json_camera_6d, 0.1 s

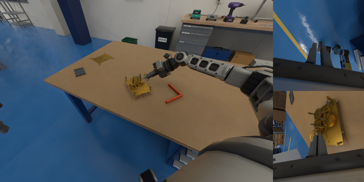R 72 -90 626, -73 32 60, 68 23 70, 2. L -431 123 320, 0 71 70, 91 -28 29, 12. Base. Head -25 45. Camera 511, 0 -71 -71
{"right": {"position": [0.072, -0.090, 0.626], "rotation": [-0.088, -0.919, 0.385, 0.679, 0.228, 0.698], "gripper": 0.002}, "left": {"position": [-0.431, 0.123, 0.320], "rotation": [-0.404, -0.646, 0.648, 0.915, -0.282, 0.289], "gripper": 0.012}, "base": [0.000, 0.000, 0.000], "head": [-0.431, 0.786]}

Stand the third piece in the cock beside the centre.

{"right": {"position": [0.070, -0.093, 0.626], "rotation": [-0.057, -0.877, 0.477, 0.770, 0.265, 0.580], "gripper": 0.000}, "left": {"position": [-0.431, 0.123, 0.320], "rotation": [-0.404, -0.646, 0.648, 0.915, -0.283, 0.289], "gripper": 0.012}, "base": [0.000, 0.000, 0.000], "head": [-0.429, 0.785]}
